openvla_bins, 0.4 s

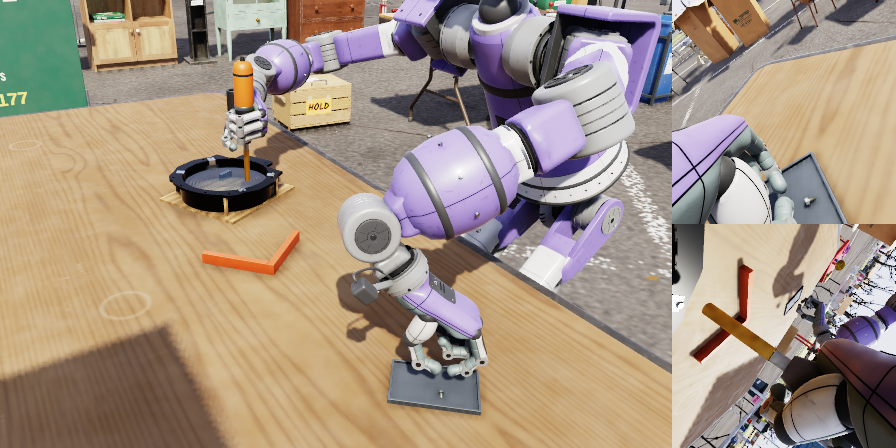R -210 -157 1079, -63 47 -62, 77 46 -44, 0, tips 35 63 103, 20 36 71, 5 33 72, -9 29 68. L 136 191 754, -2 89 45, -99 -6 9, 0, tips 18 -36 107, 18 -58 108, 6 -44 74, -10 -41 66. Base. Camera 531, 2 -89 -45

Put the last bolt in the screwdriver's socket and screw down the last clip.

128 128 128 128 128 128 0 128 128 128 128 128 128 128 128 128 128 128 128 126 146 123 128 125 127 0 128 128 128 128 128 128 128 128 128 128 128 128 128 128 128
